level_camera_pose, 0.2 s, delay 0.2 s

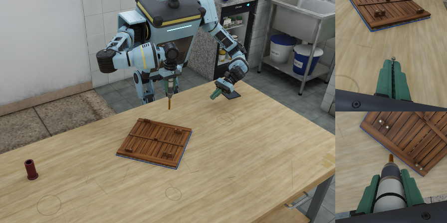R 34 890 1486, 0 100 -1, -82 0 -57, 31. L 288 1031 1638, -71 49 -51, -57 3 82, 2. Base. Camera 1143, 1 57 82, 100 -3 0
R508722622500600499418500443031 L572758660429549449443503582002 B500500500

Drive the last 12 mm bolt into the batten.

R531715631501600499418500443001 L557753644421518441440501580000
